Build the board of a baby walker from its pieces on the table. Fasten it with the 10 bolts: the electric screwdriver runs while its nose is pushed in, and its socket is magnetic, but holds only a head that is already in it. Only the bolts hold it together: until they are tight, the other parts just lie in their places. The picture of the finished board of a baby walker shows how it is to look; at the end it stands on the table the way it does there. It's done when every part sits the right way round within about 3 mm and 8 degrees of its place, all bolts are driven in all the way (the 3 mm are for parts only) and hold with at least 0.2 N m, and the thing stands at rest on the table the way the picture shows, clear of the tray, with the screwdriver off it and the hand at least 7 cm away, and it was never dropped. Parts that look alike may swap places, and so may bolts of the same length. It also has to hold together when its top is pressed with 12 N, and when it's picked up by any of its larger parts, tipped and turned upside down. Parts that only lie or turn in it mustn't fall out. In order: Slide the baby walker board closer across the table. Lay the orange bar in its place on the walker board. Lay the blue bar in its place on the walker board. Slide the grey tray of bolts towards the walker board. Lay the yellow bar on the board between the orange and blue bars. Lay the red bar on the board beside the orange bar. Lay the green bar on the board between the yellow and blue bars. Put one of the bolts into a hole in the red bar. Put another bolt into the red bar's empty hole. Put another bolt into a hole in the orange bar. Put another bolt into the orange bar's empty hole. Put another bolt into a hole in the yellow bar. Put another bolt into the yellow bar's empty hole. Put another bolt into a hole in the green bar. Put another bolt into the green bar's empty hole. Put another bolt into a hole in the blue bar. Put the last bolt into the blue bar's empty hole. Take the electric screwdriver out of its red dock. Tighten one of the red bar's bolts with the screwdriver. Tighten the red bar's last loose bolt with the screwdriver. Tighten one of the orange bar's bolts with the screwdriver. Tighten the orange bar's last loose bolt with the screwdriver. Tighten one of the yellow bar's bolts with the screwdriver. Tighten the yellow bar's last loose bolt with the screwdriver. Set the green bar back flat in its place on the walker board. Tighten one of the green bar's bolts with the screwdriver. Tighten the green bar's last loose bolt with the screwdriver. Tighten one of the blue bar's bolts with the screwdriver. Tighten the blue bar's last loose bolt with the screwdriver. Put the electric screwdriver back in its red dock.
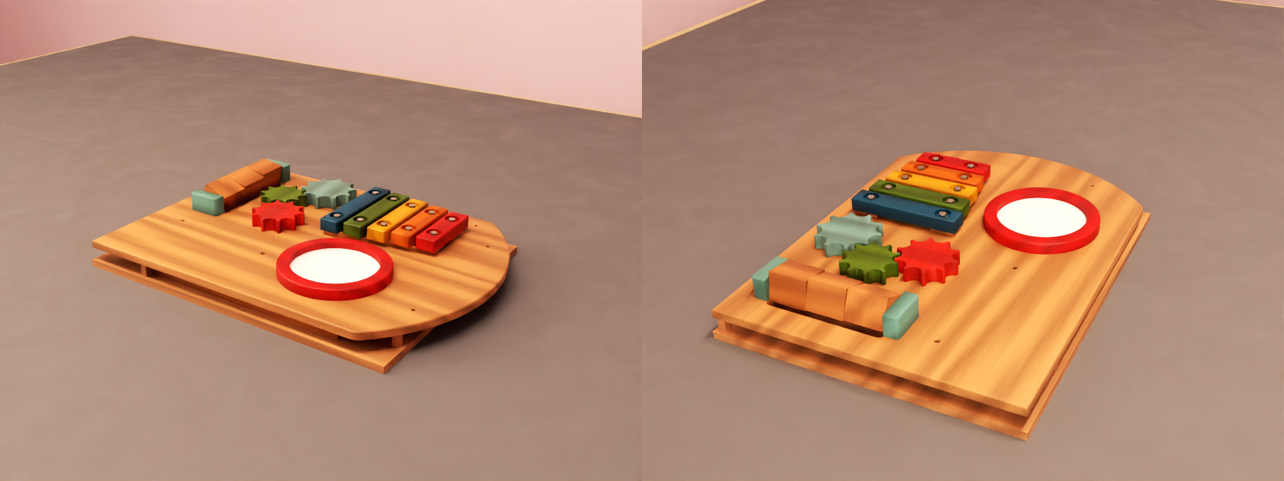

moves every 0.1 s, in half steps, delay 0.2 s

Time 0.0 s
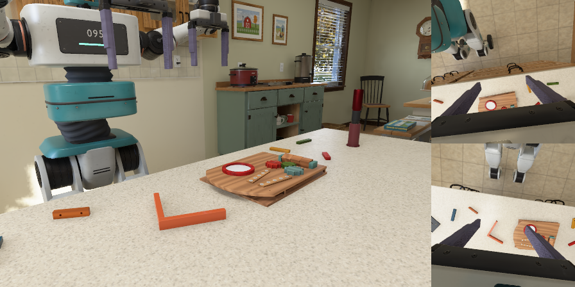C514 R457495417501600500577499564128e391455391 L494492505501600501577499564128e493443578

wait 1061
L502500501499498502500
L503502503497496500500e499508507
L503502503497496500500
L503502503496496502500e496512510
L506504502494494500500
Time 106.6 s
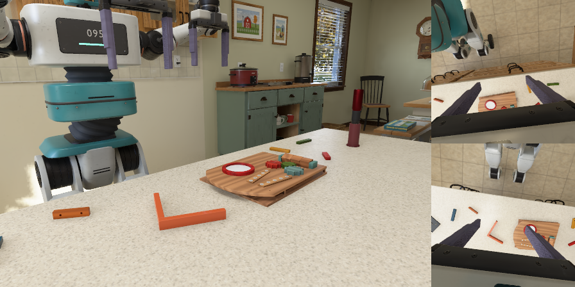C514 R457495417501600500577499564128e391455391 L495492506500600499576500565128e493445579

L506504502493494502500e497520513
L503504503495494503500
L503506500493494502500e498522511
L503508497492494503500
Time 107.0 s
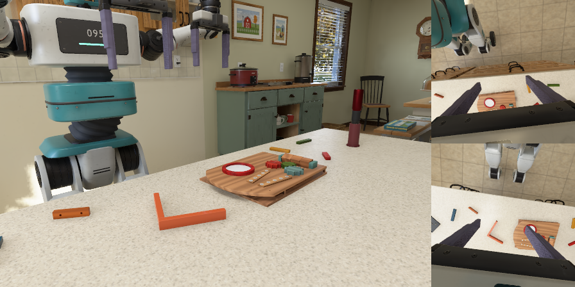C514 R457495417501600500577499564128e391455391 L496493506499600495573504568128e492449582

L503508497492494503500
L502508494492494503500
L499508492492496503500e505528504
L499508489492498503500e508534499
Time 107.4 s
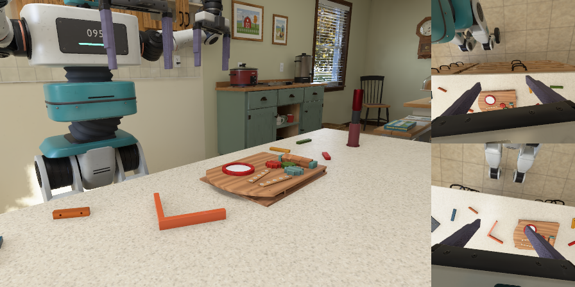C514 R457495417501600500577499564128e391455391 L496495505497599488569511571128e492456584

L500508484492498503500e512532495
L499506483493500502500e514532491
L496504478493502502500e516528488
L494506476493502502500e519530485
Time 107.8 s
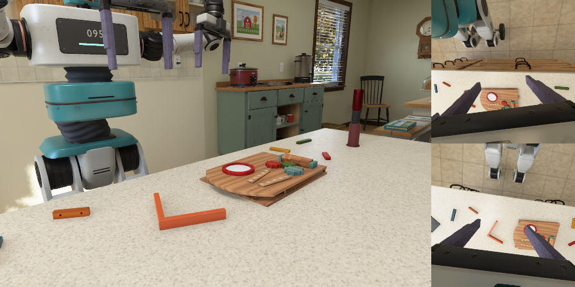C514 R457495417501600500577499564128e391455391 L496496502494598481568517572128e495462583

L495502475494502500500
L495502475496504499500
L494500473497506497500e518510479
L494498473495506496500e517504478
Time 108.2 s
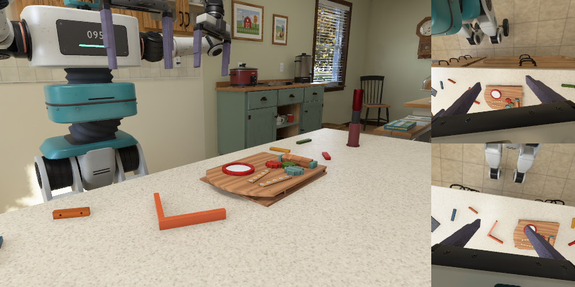C514 R457495417501600500577499564128e391455391 L495497497494597477569521569128e499468578

L495496475497504495500e517498478
L497496476500504494500e517496475
Re502504501 L497494476501506493500e517488475
L497494479501506490500e513486476
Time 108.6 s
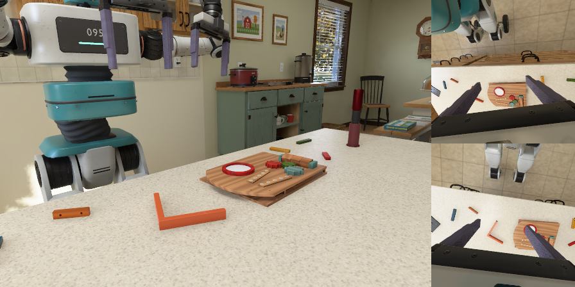C514 R457495417501600500577499564128e391454390 L494497491496597476573520566128e503468573

L500486479502504489500e514480475
L502486480502504489500e511474475
L502490486502502489500e506478484
L504490490501502490500
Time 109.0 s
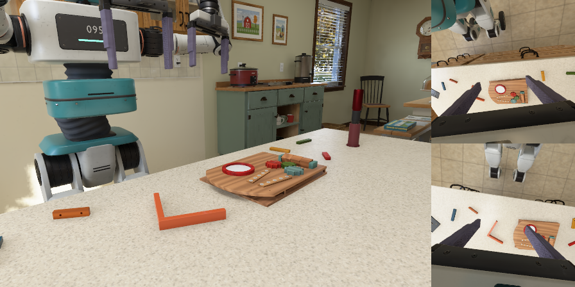C514 R457495417501600500577499564128e391454390 L494495487501597477576514564128e506464568

L505490491502500491500e502480486
L504492493502500491500
L505484494502500489500e499472492
L505488497502500491500
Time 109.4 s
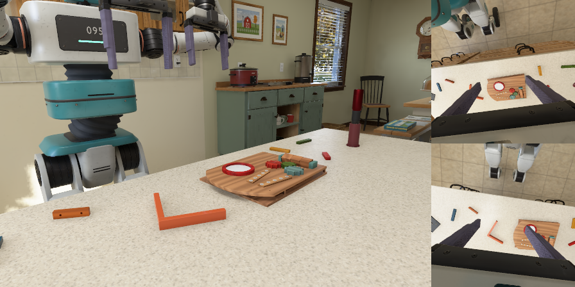C514 R457495417501600500577499564128e391456391 L495493485509597478577507563128e507461564

L504494498504498493500e498482496
Re497494500 L504496498502498494500
L504494498500500494500
L503496500501500496500
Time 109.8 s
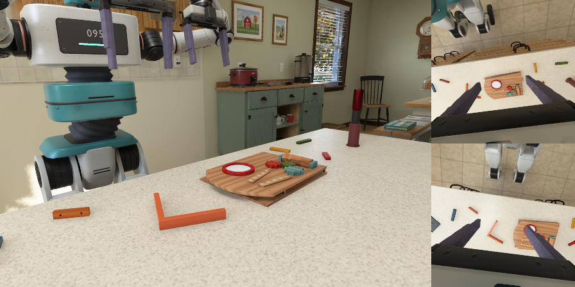C514 R457495417501600500577499564128e391455391 L496491484515597480577501564128e507456563

hold
hold
hold
hold
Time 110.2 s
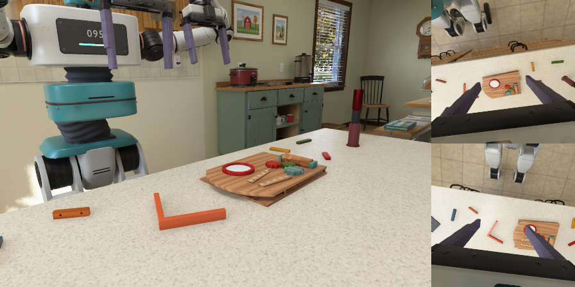C514 R457495417501600500577499564128e391455391 L496491484517597481577499564128e507455562

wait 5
B504500500
B512500500
B519500500
B518500500
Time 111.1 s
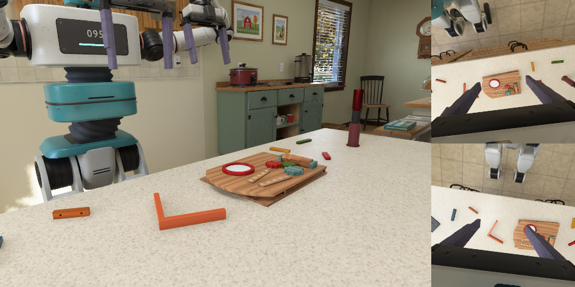C514 R458495416501600500577499564128e392455389 L497491483517597481577499564128e508455561

hold
hold
hold
hold
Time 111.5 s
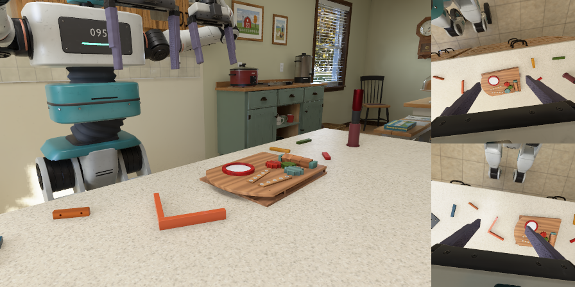C514 R461495412501600500577499564128e395455386 L501491479517597481577499564128e512455557

hold
hold
hold
hold
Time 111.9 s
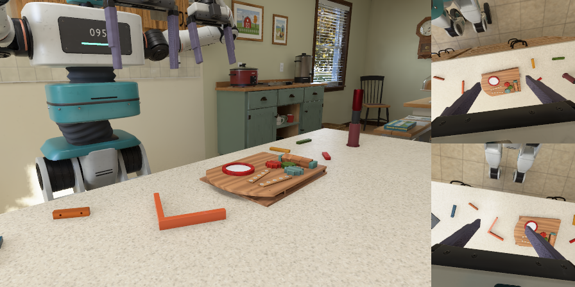C514 R461495412501600500577499564128e395455386 L500491479517597481577499564128e511455557

hold
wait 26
R500506500 L500506500
R500518500e500518500 L500518500e500518500
R500532500e500534500 L500532500e500534500
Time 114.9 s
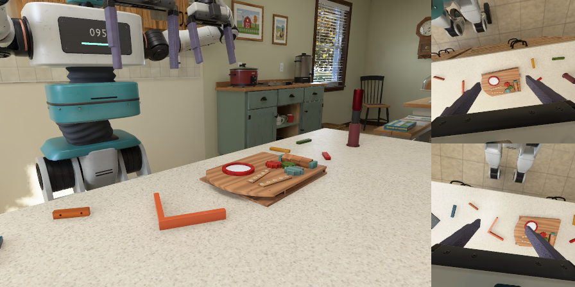C514 R461495412501600500577499564128e395455386 L500491479517597481577499564128e511455558

R500544500e502544501 L500542500e500546500
R500552500e500552500 L500550500e500552500
R500560500e500562500 L500560500e500562500
R500562500e500564503 L501566498e498566499
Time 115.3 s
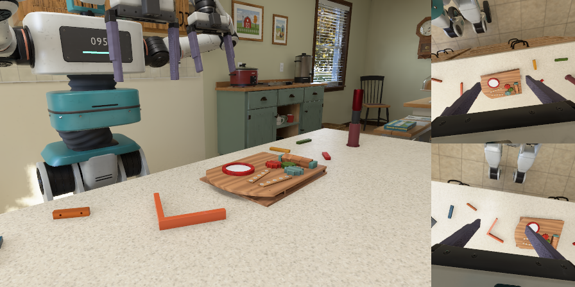C514 R461505412501600500577499564128e395465386 L500501479517597481577499564128e512465558

R500564500e499564504 L500566500e497566500
R500562500e499564504 L500562500e496564499
R500556500e498558506 L500554500e493560499
R500546500e496546507 L500546500e493550499
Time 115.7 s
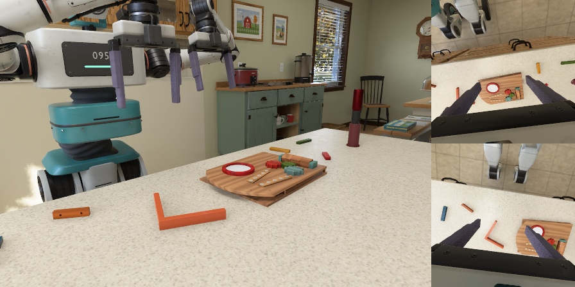C514 R461519412501600500577499564128e395479385 L500515479517597481577499564128e512479558

R500534500e496534507 L500534500e493538499
R500520500e496522507 L500520500e493524499
hold
R500500500
